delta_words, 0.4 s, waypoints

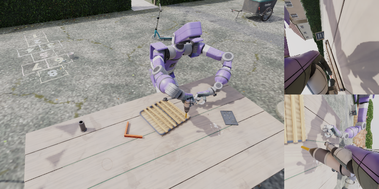R 325 828 834, 56 69 -46, 51 15 85, 0, tips 70 93 79, 21 48 93, 5 42 78, -13 45 54. L 446 1013 1071, -42 45 -78, 88 0 -47, 4, tips 18 -33 106, 18 -61 108, 6 -44 74, -10 -40 66. Base. Camera 1063, -1 64 76, 100 1 0

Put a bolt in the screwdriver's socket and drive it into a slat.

R left 13 up 4 near 11 cw 3 tipleft 1t495502501i500497494m500501494r500501498 L left 1 up 1 tipaway 0 open 1t500501499i500500500m500500500r500500499
